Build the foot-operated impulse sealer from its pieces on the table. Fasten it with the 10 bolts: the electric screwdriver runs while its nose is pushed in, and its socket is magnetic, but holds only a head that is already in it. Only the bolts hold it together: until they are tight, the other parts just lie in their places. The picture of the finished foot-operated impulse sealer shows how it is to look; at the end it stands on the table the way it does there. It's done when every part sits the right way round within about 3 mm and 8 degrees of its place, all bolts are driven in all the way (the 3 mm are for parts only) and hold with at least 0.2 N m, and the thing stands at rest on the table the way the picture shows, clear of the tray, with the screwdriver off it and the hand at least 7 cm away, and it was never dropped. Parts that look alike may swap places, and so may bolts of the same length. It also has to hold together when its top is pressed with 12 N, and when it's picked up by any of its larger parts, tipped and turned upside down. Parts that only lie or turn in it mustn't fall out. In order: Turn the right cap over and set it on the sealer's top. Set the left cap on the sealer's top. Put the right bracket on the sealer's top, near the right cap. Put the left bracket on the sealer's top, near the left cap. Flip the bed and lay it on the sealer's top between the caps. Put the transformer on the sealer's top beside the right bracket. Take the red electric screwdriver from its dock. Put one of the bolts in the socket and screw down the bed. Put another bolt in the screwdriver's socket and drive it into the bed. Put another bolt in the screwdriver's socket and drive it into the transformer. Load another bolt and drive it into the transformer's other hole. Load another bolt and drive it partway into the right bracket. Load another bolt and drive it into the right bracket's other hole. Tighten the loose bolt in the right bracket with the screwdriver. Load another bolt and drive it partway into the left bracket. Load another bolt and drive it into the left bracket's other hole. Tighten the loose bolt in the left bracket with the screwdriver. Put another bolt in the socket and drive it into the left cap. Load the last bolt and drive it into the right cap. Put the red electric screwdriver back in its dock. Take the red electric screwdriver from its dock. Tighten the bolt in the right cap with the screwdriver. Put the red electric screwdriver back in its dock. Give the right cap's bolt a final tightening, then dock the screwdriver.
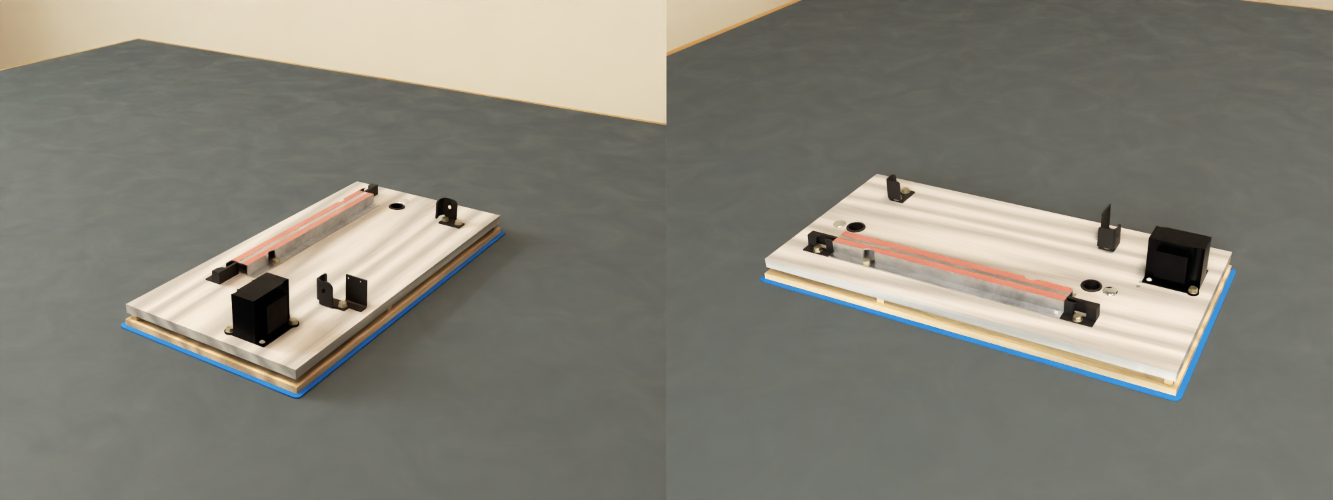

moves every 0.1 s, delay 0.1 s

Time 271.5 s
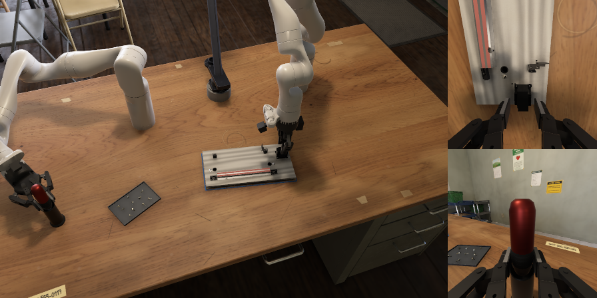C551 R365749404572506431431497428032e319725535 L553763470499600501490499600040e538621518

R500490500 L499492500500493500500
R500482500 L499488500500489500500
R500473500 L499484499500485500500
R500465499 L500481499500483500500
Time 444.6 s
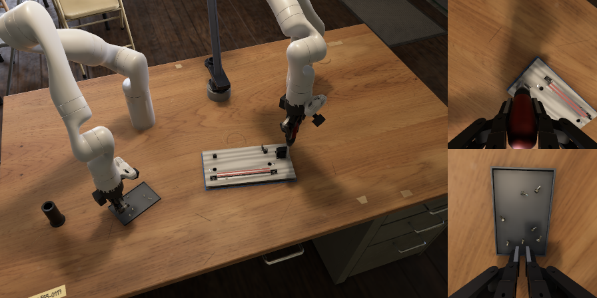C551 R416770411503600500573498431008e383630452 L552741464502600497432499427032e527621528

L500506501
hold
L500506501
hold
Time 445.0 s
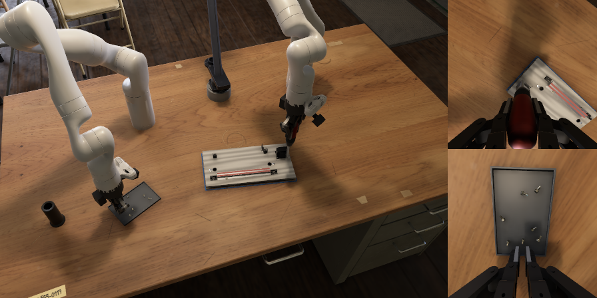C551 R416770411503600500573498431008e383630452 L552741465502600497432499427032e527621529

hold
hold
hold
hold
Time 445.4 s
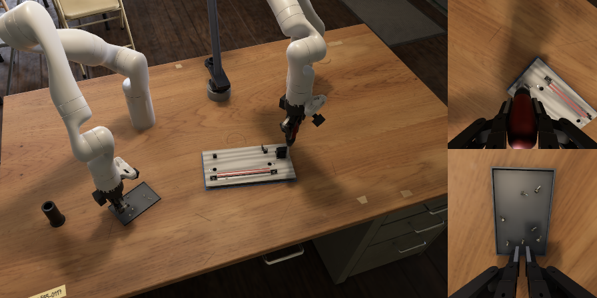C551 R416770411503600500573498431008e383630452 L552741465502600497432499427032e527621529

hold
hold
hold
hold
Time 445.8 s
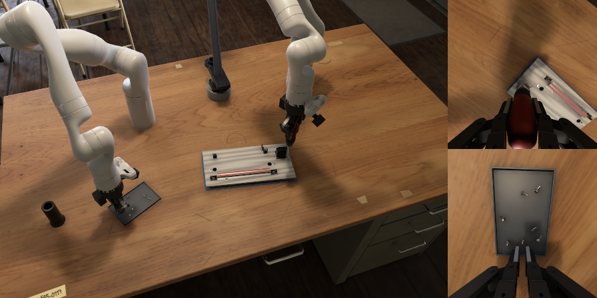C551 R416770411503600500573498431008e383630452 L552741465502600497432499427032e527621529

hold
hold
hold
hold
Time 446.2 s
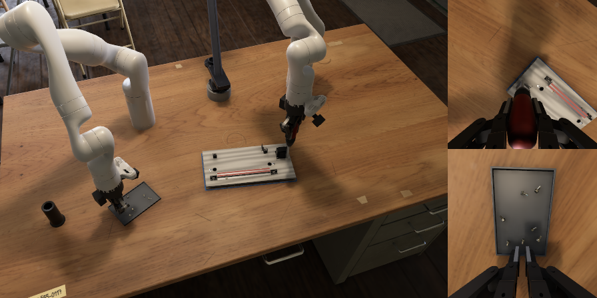C551 R416770411503600500573498431008e383630452 L552741465502600497432499427032e527621529

hold
hold
hold
hold
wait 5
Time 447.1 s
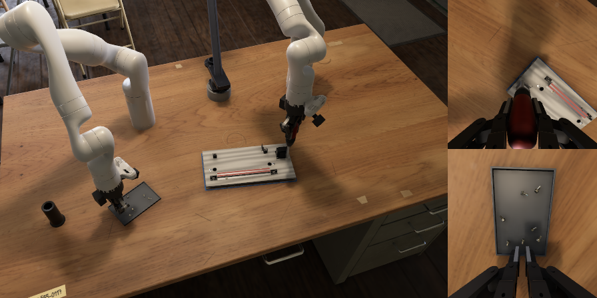C551 R416770411503600500573498431008e383630452 L552741465502600497432499427032e527621529

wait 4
L500502501
L500500501
L500498501
L500499500500500499500
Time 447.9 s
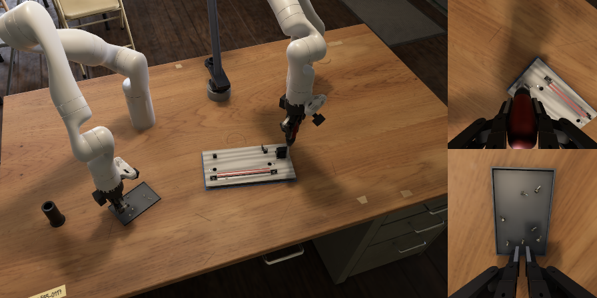C551 R416770411503600500573498431008e383630452 L552741465502600497432499427032e527621529

L500502500
L500504500
L501506500
L501506500
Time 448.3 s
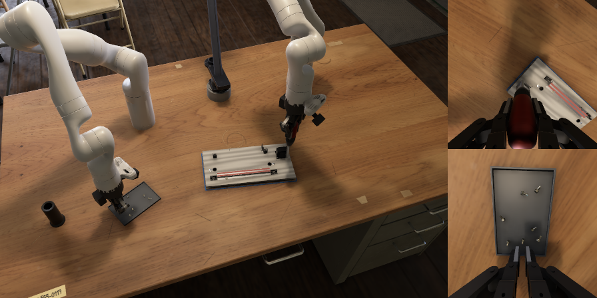C551 R416770411503600500573498431008e383630452 L552741465502600497432499427032e527621529

L501506500
hold
hold
hold
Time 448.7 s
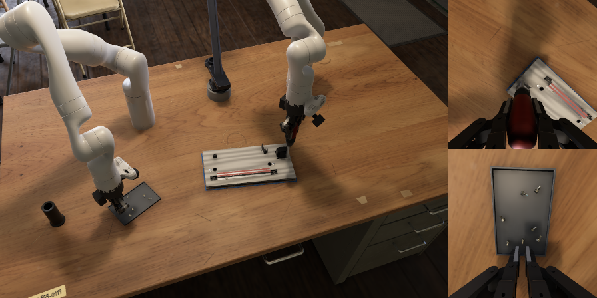C551 R416770411503600500573498431008e383630452 L552741465502600497432499427032e527621529

hold
hold
hold
hold
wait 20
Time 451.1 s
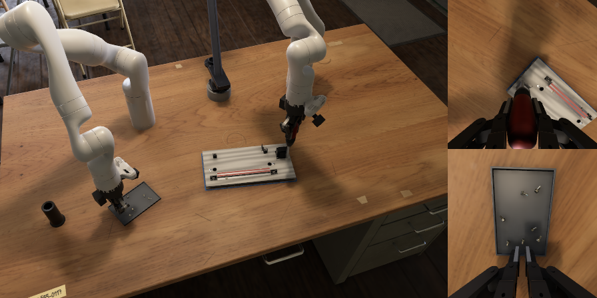C551 R416770411503600500573498431008e383630452 L552741465502600497432499427032e527621529

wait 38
R500501500 L500503501
R500503500 L500502501
R501506501500501500500 L500499500
R501507501 L500495500
R500507500500501500500 L501491500
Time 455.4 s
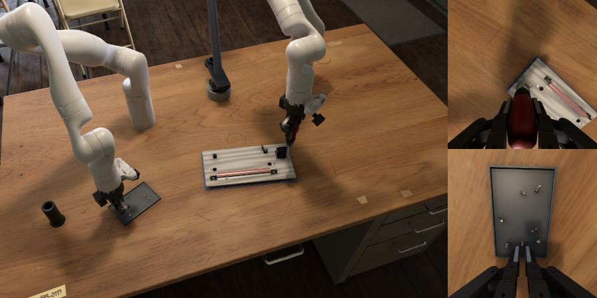C551 R416772411503600500572498431008e383631451 L552740465502600497432499427032e527621529

R500506500500501500500 L501485499
R501504499 L502481497
R500502500500500500492 L500483498
R499501500 L501487499
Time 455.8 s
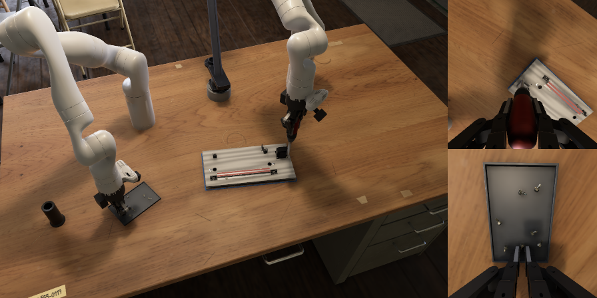C551 R416774411503600500571498430008e384632450 L553735464503600497432499427032e529619531

L500490500
L500494500
hold
hold
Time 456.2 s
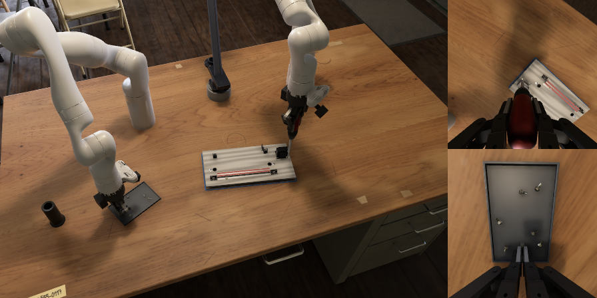C551 R416774411503600500571498430002e384632450 L553731464503600497432499427032e530618533

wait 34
R500499500 L499497499500501500500
R500498500 L497491499
R502493500501500499500 L492484497500502500500
R505487502503500498500 L486477495500504500500e499498507
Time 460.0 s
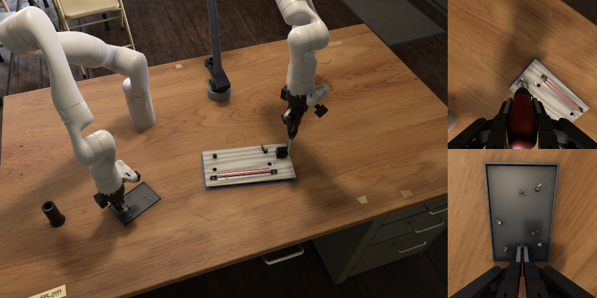C551 R416774411503600500571498430002e384632450 L552730464503600497431499427032e530618533

R512481504506500497500 L478473493500506500500
R520478507509501495500 L470472491500507500500
R530478510512501492500 L463476488501507500500
R537481513514500490500 L459483486501507500500
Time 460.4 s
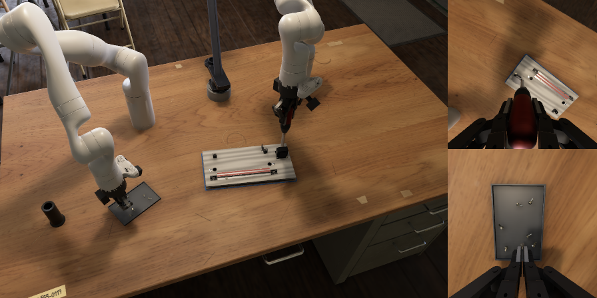C551 R421766413508599507571500430002e381631452 L543719461502600496426499433032e530617537

R543485515515500489500e493522481 L458490486500507500500e484512493
R547488516515500489500 L458493487500506501500
R548492517515501489500 L462496488500506501500
R548494517515501488500 L467500488500505501500
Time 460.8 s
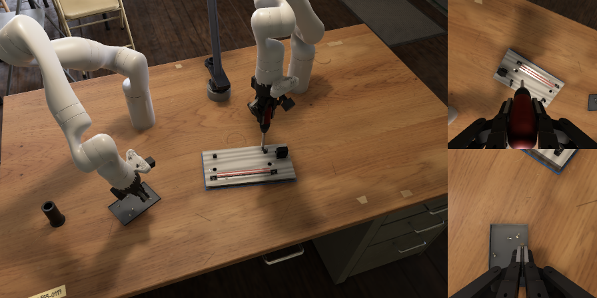C551 R438759419523594527571503430002e379638446 L526714456502600497420500440032e524621534

R547496517514501487500 L473502490500504500500
R548497517513502487500 L480502493500503500500
R548497518513502487500 L487501495499502501500
R547496517512503486500 L491500496
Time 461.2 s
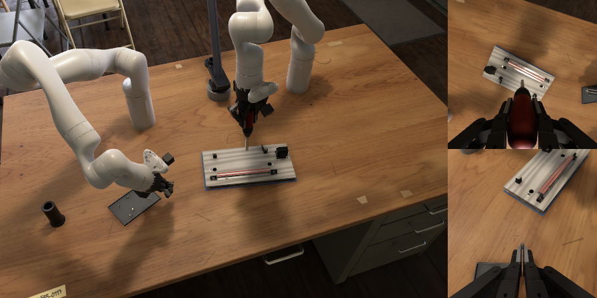C551 R459757426539581543570504429002e379649436 L514714453502600497416500446032e520625531

R547496518512503486500 L494500498500501500500
R548497518511504486500
R547498519510505486500
R545499519510506485500
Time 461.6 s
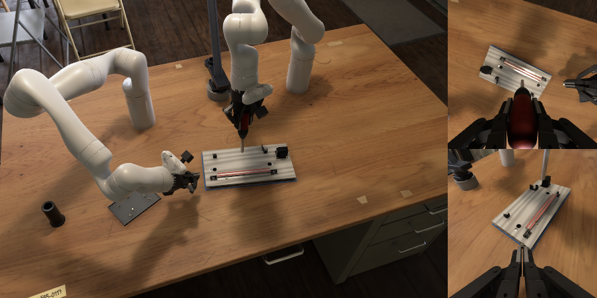C551 R479755433555564554568503427002e379664428 L511715452502600496415500447032e519626530

R543500519509507486500
R542501518508507487500
R538501518506507488500
R534502517505507489500
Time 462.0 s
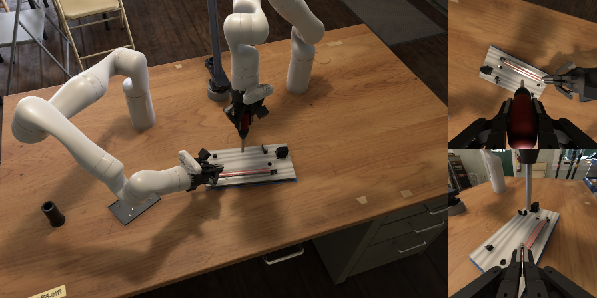C551 R498755441571544556562500421002e378681422 L511715452502600496415500447032e519626530

R527501514504507491500
R520501511503505494500
R514500507502504496500
R509500505501502497500
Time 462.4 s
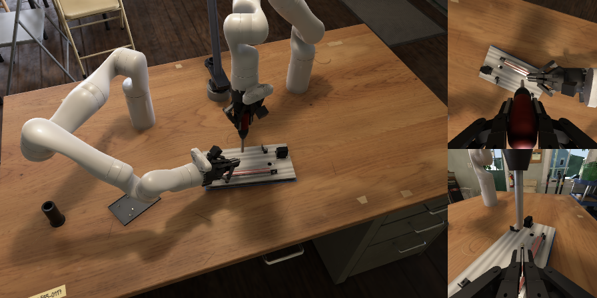C551 R511755446580531552555498416002e377695419 L511715452502600496415500447032e519626530

R504500503
R501500501500501499500
hold
hold
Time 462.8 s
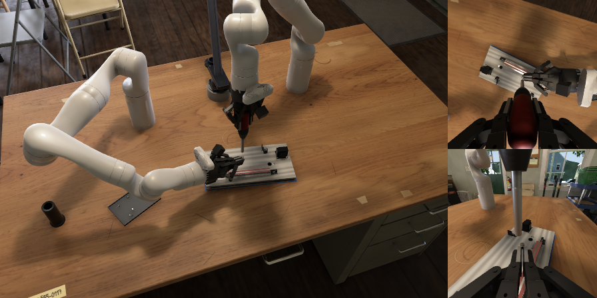C551 R513755448582528550553497415002e377699419 L511715452502600496415500447032e519626530

hold
hold
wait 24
L501502499e497503499
L502505497
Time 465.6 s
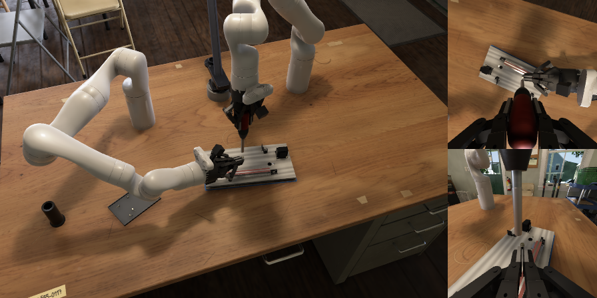C551 R513755448582528550553497415002e377699419 L511715452502600496415500447032e519626530

L503509497
L502509497
L501508499
L500504499
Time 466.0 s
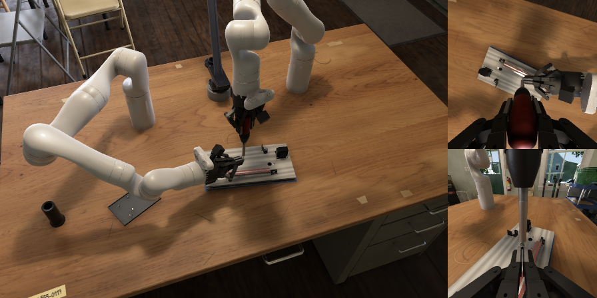C551 R513755448582528550553497415002e377699419 L512719450502600496415500447032e518628529

L500501499
L499500499
L500500500
L501500501
L500500502
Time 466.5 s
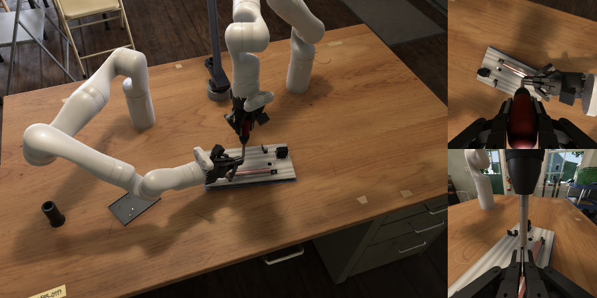C551 R513755448582528550553497415002e377699419 L512720450502600496415500447032e517628528

L498500502
L497500500
L498500498
L500500498
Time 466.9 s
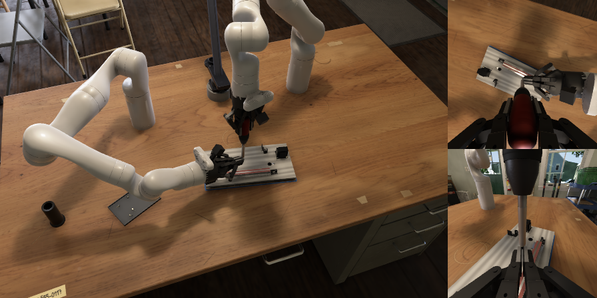C551 R513755448582528550553497415002e377699419 L511720450502600496415500447032e517628529

L502500499
L502500501
L502500501500499500500
L500500501500495500500
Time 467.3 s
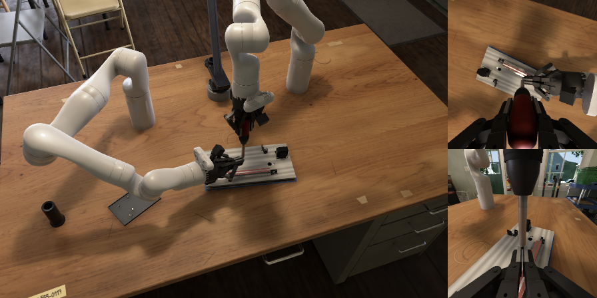C551 R513755448582528550552497415002e377699419 L512720450501600496415499447032e517628528

L499500501500490500500
L499500500500486500500
L499499499500483500500
L500499499500481500500e492507499
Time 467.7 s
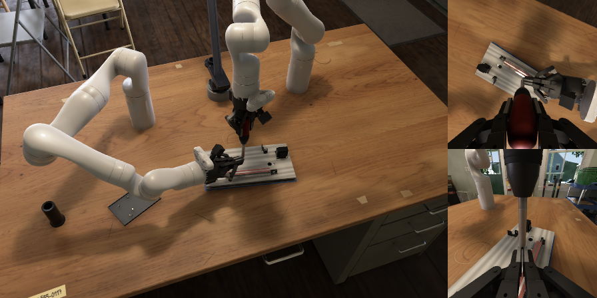C551 R513755448582528550553497415002e377699419 L512720450502600496423499436032e516629529

L500499500500481500500
L500499501500481500500
L501499500500481500500
L500499500500481500500
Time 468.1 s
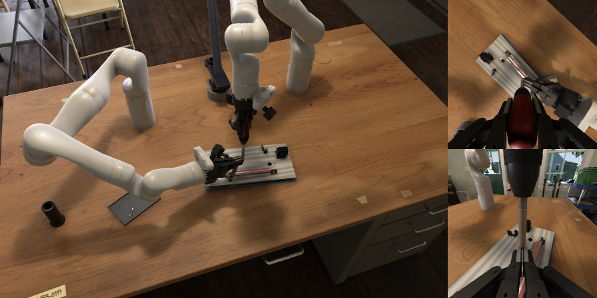C551 R513755448582527550553497415002e377699419 L512720449503600497444499417032e513631529

L500499500500481500500
L500499500500481500500
L500499500500481500500e492508499
L500499500500481500500
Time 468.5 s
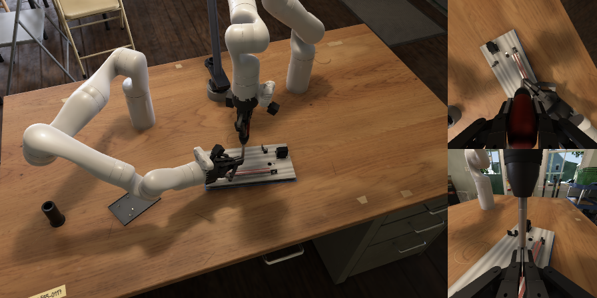C551 R513755448582527550553497415002e377699419 L512720448503600498470499405032e511633528

R500500500 L500499500500481499500
L500499500500481500500
L501499500500481500500
L501499500500481500500
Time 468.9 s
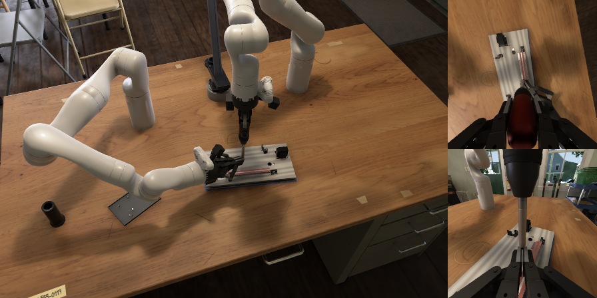C551 R513755448582528550553497415002e377699419 L512720448504600499498499400032e508636528

L500500500500481500500
L500499500500481500500
L499499500500483499500
L500499500500493499500
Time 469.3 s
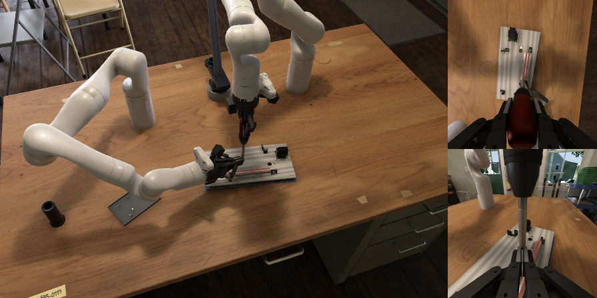C551 R513755448582528550552497415002e377699419 L513720447504600500527499404032e507638527

L500500500500503500500
L501499499500505500500
hold
L500499500
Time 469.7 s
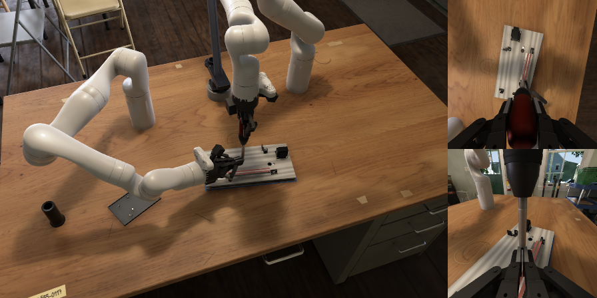C551 R513755448582528550552497415002e377699419 L513720447505600500530499404032e507638527

hold
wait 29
R500500500500500500514
R500500500500500500505
hold
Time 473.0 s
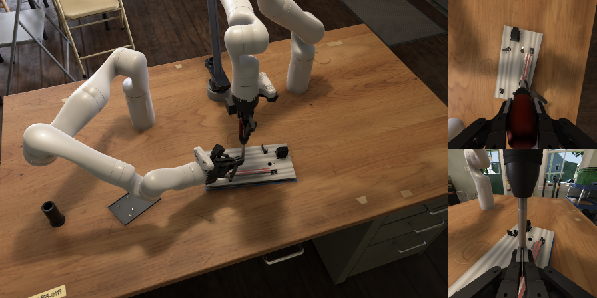C551 R513755448582528550552497415003e377699419 L513720447505600500529499404032e507638527

hold
hold
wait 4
R497500498 L501497500
R492500494 L502495501500502501500e500499500
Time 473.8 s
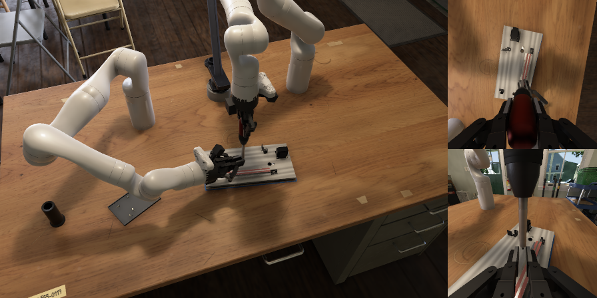C551 R513755448582528550552497415011e377699419 L513720447505600500529499404032e507639527

R484501489500500501500 L504491502500504501500
R477501486499500502500 L506489504500508500500
R470500483497500505500 L510488508500512500500
R464499481496500508500 L515489512500515500500
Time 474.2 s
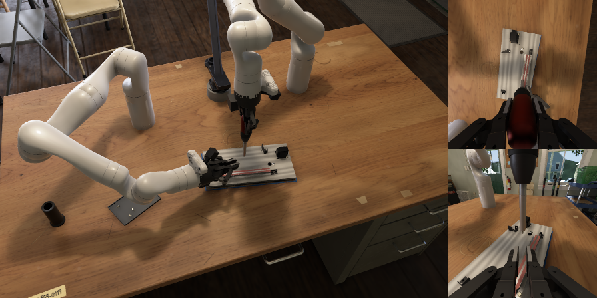C551 R507755444582529549552497415011e373697422 L515717448504600500523499403032e508637528

R459499481494500512500 L519493514500517500500
R455500482493500515500 L520498516500518500500
R453500484492501516500 L521503517500519500500
R453501485491501517500 L522505516500519500500
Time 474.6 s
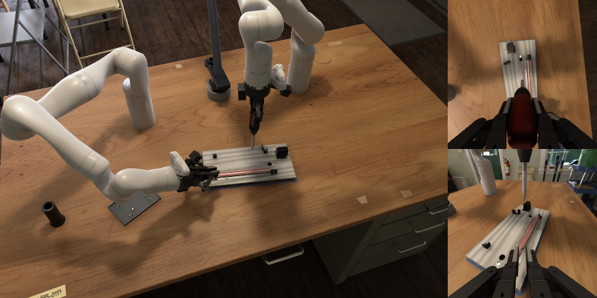C551 R490755436576546546552499415011e367679428 L522715454504600499499499400032e513629534

R453501485491501517500 L522507516500518499500
R453502486491501517500 L521508516500518499500e512487513
R452503487491501517500 L520509516499519500500
R452502487491501517500 L521511515500519500500
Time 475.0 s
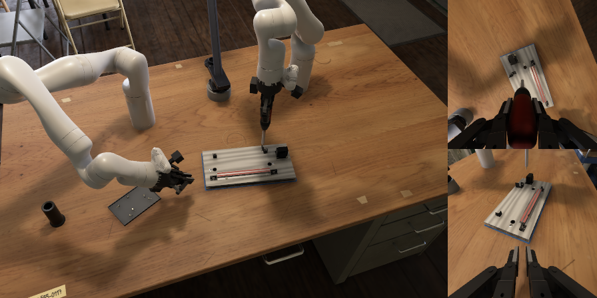C551 R469756430563568537550500413011e367656439 L530718462504600498471499404032e519623539

R451503487491501518500 L519513514500518500500
R452504488490501517500 L517515512500518499500
R452504489490501517500 L515514510500516499500
R452505489490502517500 L511512508500513500500
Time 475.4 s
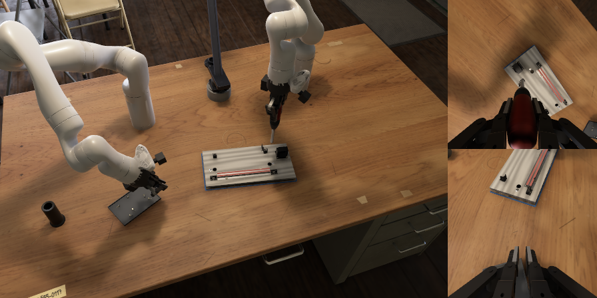C551 R448758425545586525548501412011e371640450 L539724468503600497445499416032e526617543

R455506489490502517500 L508510506500510500500e505497501
R456509491490502516500 L505507504500507500500
R460511491491501515500
R466513492492501514500 L500500501
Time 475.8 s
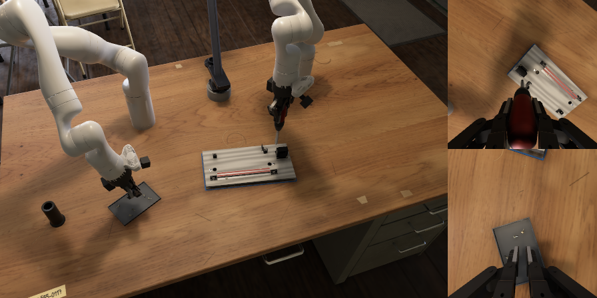C551 R428761420523597511545500411011e378628458 L542729471502600497432499426032e529616543

R475513494493501511500 L500499500
R482512496494501509500
R489510498496501506500
R495507499497500504500
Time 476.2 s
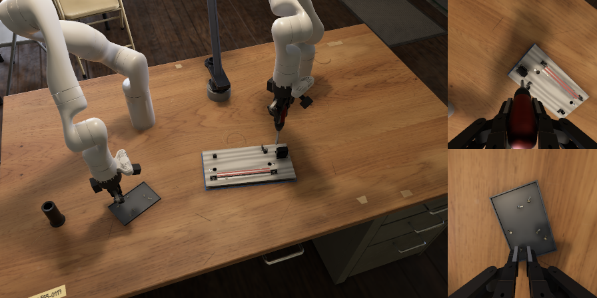C551 R415766418507600502544498410011e385624458 L543729472503600497432500427032e529615543

R497504500498500503500
hold
hold
hold
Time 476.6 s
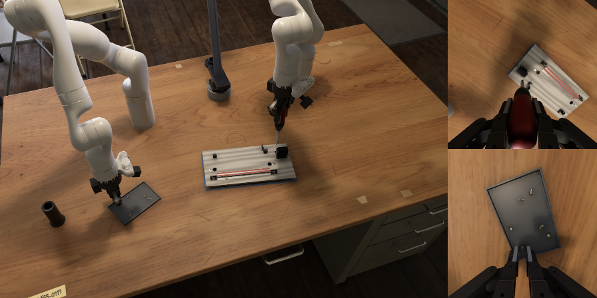C551 R413768417503600499543498410011e389624458 L543729472503600497432500426032e529616543

hold
hold
hold
hold
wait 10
